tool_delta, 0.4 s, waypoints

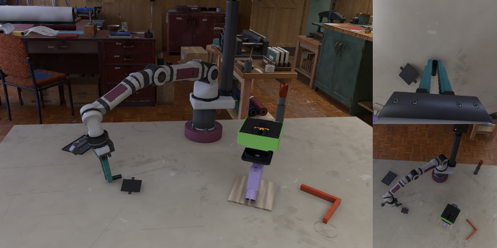R -247 655 1015, 14 99 9, -52 0 86, 13. Camera 674, 1 40 92, 100 -3 0

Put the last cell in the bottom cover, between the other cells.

R467454447499499457494
